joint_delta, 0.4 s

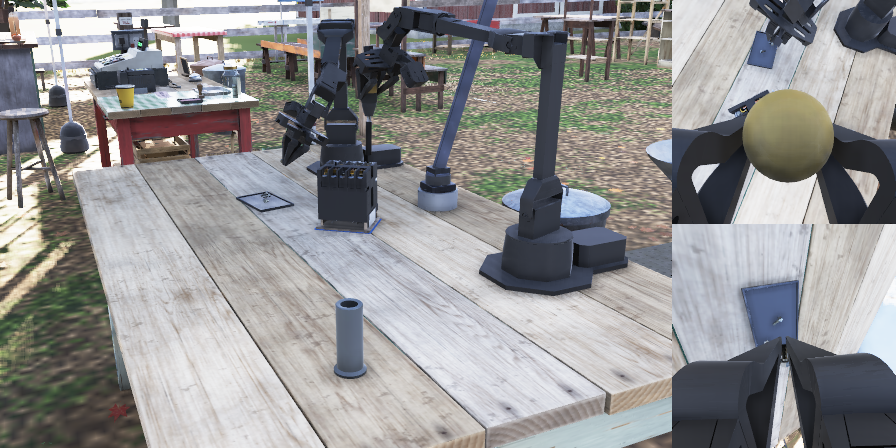R joints 60 2 115 -37 58 -18, 333 -199 114, 52 -11 -85, 85 15 50, 4. L joints 71 -1 82 0 66 0, 208 33 300, 17 -50 -85, -95 -32 -1, 35. Camera 897 1484 525, -36 -88 -31, -92 39 -2

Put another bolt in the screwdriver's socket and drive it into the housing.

R657473566290505400496 L502504490499506500490
